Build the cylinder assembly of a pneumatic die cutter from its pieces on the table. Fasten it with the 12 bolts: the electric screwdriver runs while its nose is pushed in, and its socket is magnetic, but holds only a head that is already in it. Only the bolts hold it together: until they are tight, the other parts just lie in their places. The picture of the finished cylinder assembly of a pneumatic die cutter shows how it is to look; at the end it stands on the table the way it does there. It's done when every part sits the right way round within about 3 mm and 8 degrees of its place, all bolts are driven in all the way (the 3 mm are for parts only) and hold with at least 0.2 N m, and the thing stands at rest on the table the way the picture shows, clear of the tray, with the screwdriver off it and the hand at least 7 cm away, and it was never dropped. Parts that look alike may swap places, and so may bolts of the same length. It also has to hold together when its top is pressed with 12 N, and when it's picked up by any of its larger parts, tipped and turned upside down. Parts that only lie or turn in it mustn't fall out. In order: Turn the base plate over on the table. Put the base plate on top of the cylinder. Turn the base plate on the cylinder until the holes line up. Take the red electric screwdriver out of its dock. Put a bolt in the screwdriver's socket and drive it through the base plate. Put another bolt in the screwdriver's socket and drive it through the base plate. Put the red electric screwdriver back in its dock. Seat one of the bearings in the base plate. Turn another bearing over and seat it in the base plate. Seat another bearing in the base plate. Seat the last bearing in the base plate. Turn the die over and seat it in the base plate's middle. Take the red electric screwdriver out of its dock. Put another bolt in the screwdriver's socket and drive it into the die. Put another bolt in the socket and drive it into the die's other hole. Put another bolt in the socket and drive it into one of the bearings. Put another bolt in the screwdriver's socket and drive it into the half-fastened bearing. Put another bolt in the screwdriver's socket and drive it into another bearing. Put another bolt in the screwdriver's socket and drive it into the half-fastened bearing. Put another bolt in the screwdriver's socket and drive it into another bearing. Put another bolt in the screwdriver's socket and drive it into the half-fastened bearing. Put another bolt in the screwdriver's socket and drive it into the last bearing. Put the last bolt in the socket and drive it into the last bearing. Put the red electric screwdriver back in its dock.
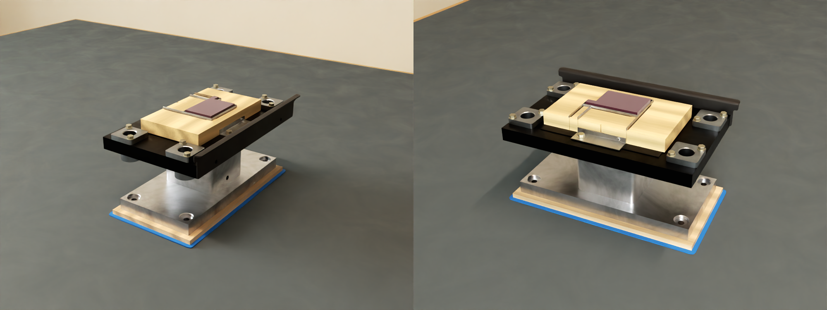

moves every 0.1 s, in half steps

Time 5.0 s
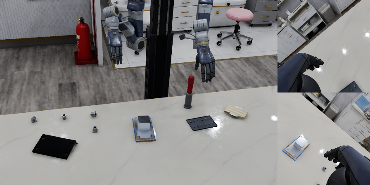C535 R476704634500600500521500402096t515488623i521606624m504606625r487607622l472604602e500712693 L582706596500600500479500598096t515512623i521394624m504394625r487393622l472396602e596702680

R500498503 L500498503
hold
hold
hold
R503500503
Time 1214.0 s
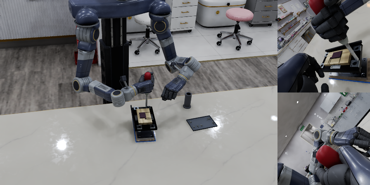C535 R520722618528490595595491471000t535562603i520535571m506536568r491532563l478531560e425747629 L543749595479596480569529566006t517468607i518438608m506456574r490460566l479461559e560744686

R497500503m500509488
hold
hold
hold
R499500501
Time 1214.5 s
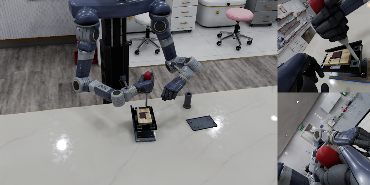C535 R520723619528490595595491471000t535562603i520535571m506536568r491532563l478531560e425747630 L543749595479596480569529566006t517468607i518438608m506456574r490460566l479461559e560744686

hold
hold
hold
R499500501
hold
Rm500509488
hold
hold
hold
hold
hold
hold
Rr499511491
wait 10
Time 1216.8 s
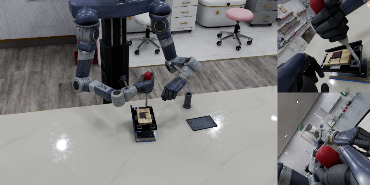C535 R520723619528491595595491471000t535562603i520535571m506536568r491532563l478531560e425747629 L543749595479596480569529566006t517468607i518438608m506456574r490460566l479461559e560744686

hold
hold
Rr499512492
hold
hold
hold
Rm499509488
hold
hold
Rm500509488
hold
Rr498511492
hold
hold
hold
hold
Rm501509488
hold
hold
Rr499512492
hold
Rm500509488
hold
hold
hold
hold
hold
hold
Rr499511491
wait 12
Rr499512492
Rl500509488
hold
hold
R499504501
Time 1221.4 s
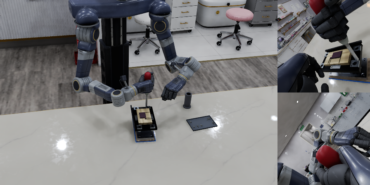C535 R520723619528491595595491471000t535562603i520535571m506536568r491532563l478531560e425747629 L543749595479596480569529566006t517468607i518438608m506456574r490460566l479461559e560744686

R499508501
R499508501i503510484
R499508501
R499508501
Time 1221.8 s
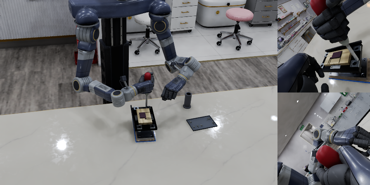C535 R520723619528491595595491471000t535562603i520535571m506536568r491532563l478531560e425747630 L543749595479596480569529566006t517468607i518438608m506456574r490460566l479461559e560744686

R499508501
R499508501i502510484
R499508501m499509488
hold
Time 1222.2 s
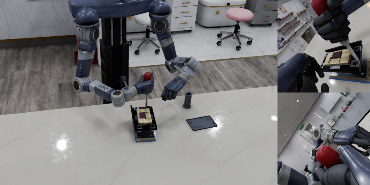C535 R520724619528492596595491471000t535562603i520535571m505536568r491532563l478531560e426747630 L543749595479596480569529566006t517468607i518438608m506456574r490460566l479461559e560744686

R500508500
Rm500509488
hold
Re524508527
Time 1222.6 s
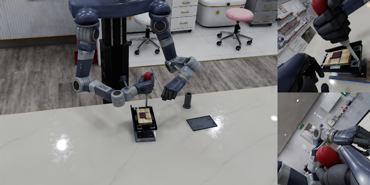C535 R520724619528492596595491471000t535562603i520535571m505536568r491532563l478531560e426747630 L543749595479596480569529566006t517468607i518438608m506456574r490460566l479461559e560744686

R499508499 Lt500498500i500503500
R499510501 L506502500501500499500t500497499i500503499
L514508497t501492496i502509496m500500498r500500498l500500498
L531518494504498496500t502486493i503513492m500500497r500500497l501500497
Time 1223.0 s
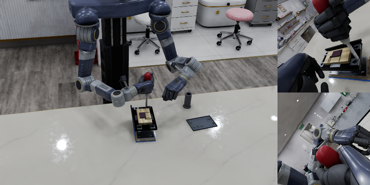C535 R520724619528493596595490471000t535562603i520535571m505536568r491532563l478531560e428748633 L545750595480596481569528567000t518464605i519442607m506456574r490460565l479461559e561744686

Ri501510484 L548530492507498493500t502485492i503514492m500500497
L562540486509498492500t501490496i501508496m500500497r500500497l501499497
L571544483509496492500t499505503i499494504m500500503r500500502l500500502
R499510499l501509489 L576548483510496490500i499495504r500500502l500500502
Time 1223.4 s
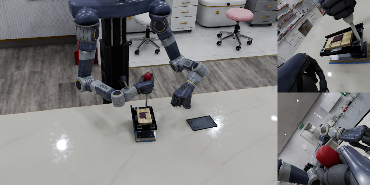C535 R520724619528493596595491471000t535563603i519535571m505536568r491532563l478531560e428748633 L558758592485598486569520570000t518458604i519447605m506456571r490460562l479460556e568741684

L582550483510496487500i499495503e547474485
L582548483510498487500r500500502l500500502
Ri503510484m500509488 L579544483510498490500
L571542483509496492500
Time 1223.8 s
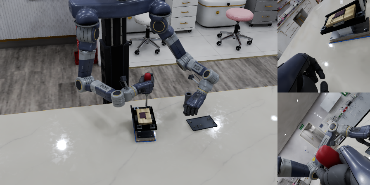C535 R520725619528493596595491471000t535563603i519535571m505536568r491532563l478531560e428748633 L576769589493600494569509572000t517464606i519442608m506456574r490460566l479461559e577735679

R499508499 L559544486507496490500
Rl500509489 L547542490506498492500
L533536493506500494500
L517524497
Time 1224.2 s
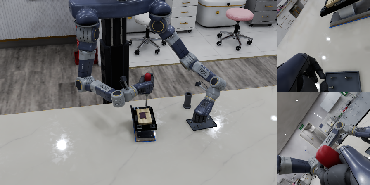C535 R520725619528492596595491471000t535562603i520535571m505536568r491532563l478531560e428748633 L587778586498600499568502573000t517464606i519442608m506456574r490460566l479461560e581732675

R499510499 L506512500
L500504503
hold
hold
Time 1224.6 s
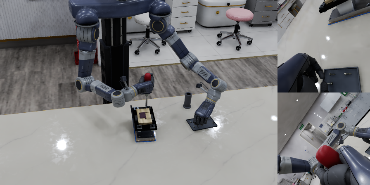C535 R520725619528492596595491471000t535562603i520535571m505536568r491532563l478531560e428748633 L588780587499600499568501573000t517464606i519442608m506456574r490460566l479461560e581732674

Rm501509488
hold
hold
Rm500509488
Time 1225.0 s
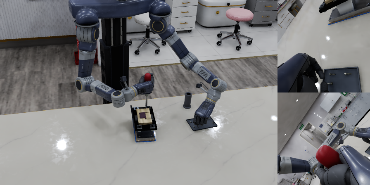C535 R520725619528492596595491471000t535562603i520535571m506536568r491532563l478531560e428748633 L588780586499600499568501573000t517464606i519442608m506456574r490460566l479461560e581732674

hold
Rr498511491
R497508500
R497510500
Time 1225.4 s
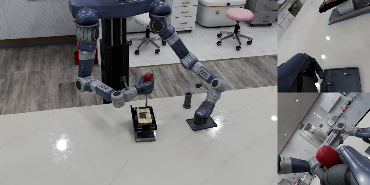C535 R520725619528492596595491471000t535562603i520535571m506536568r491532563l478531560e429748633 L588780586499600499568501573000t517464606i519442608m506456574r490460566l479461560e581732674

hold
hold
hold
Rm499509488r499512492
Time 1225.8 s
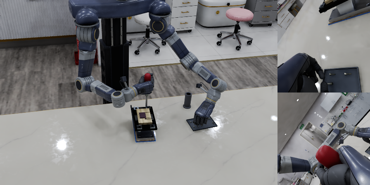C535 R520725619528493596595491472000t535562603i520535571m506536568r491532563l478531560e428748633 L588780586499600499568501573000t517464606i519442608m506456574r490460566l479461560e581732674

hold
R499508499507502501500
R499510499l500509489
hold
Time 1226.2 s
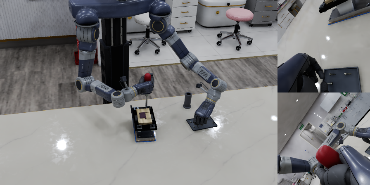C535 R520725619528493596595491471000t535562603i520535571m505536568r491532563l478531560e429748633 L588780586499600499568501573000t517464606i519442608m506456574r490460566l479461560e581732674

hold
Rm500509489
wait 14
Rr498512492
hold
hold
hold
hold
Rl499508489
hold
Rr499512492 L500502500
L500508500499498499500
